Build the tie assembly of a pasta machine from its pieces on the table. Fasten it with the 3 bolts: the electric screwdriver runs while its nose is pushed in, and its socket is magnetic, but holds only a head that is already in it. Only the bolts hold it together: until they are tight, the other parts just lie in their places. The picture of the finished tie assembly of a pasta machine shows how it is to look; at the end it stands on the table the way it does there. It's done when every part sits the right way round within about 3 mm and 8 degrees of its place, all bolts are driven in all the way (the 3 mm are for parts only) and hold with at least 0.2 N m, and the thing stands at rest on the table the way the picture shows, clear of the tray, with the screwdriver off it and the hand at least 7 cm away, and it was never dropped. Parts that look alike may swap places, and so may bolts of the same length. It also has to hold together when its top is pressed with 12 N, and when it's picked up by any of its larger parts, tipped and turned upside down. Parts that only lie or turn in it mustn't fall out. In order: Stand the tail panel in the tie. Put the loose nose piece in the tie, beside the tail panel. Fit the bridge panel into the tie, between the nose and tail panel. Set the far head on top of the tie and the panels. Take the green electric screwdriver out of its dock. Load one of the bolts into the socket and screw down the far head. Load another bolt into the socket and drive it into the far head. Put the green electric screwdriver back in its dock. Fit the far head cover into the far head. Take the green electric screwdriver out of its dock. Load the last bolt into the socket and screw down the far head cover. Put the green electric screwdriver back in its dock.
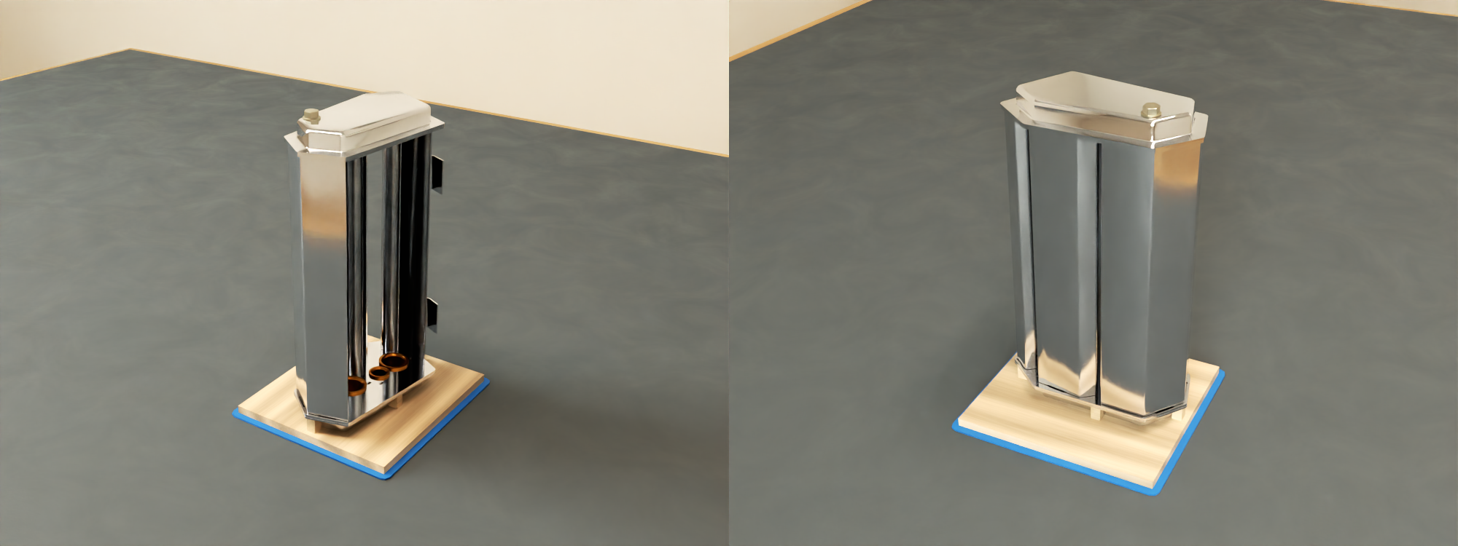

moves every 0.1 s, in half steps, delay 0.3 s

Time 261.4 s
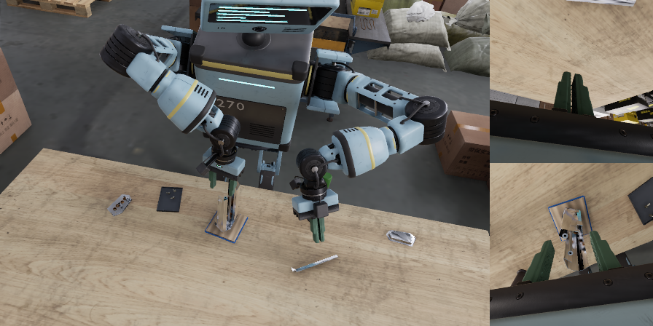C543 R498702440501600500410501544053e436606459 L566704398523589460594490532004e624629441

L513540506521452507500
L512534502521452509500
L512534504521452507500
L514534504521452507500
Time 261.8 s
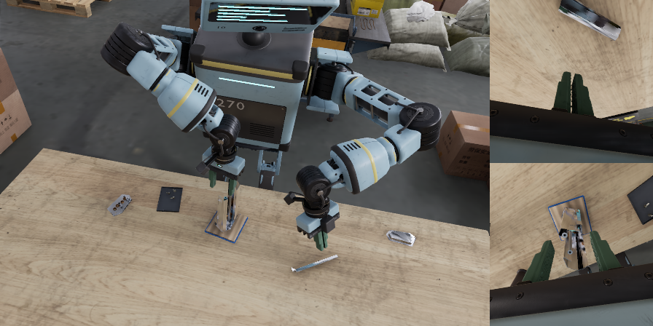C543 R498702440500600500410500544053e436606460 L570712398528595484576488564004e620632438

L512534504523452507500
L512534504525454507500
L510534503525454507500
L510532503526454505510e489528493
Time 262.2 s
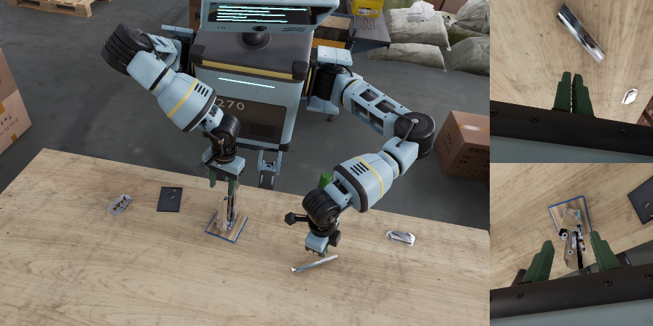C543 R498702440500600500410500544053e436605460 L573720399524597510549479585004e618638436

L508530503526454505500
R500500500 L508530501526454505521
L508530501528454506500
L508532503530456506511
